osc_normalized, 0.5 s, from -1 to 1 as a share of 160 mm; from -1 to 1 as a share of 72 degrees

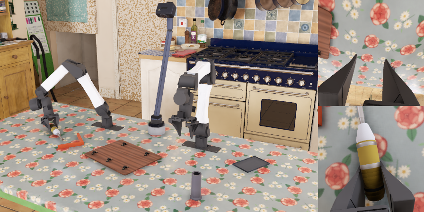R 287 -503 783, 27 42 -87, 86 -51 2, 36. L 290 321 914, 26 0 -97, 0 100 0, 56. Camera 1764 1012 1600, -83 -47 -32, -49 87 -1

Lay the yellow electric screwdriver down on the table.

[-0.001, 0.005, -0.037, 0.001, 0.000, -0.002, 0.32, 0.000, 0.000, 0.000, 0.000, 0.000, 0.000, -0.49]
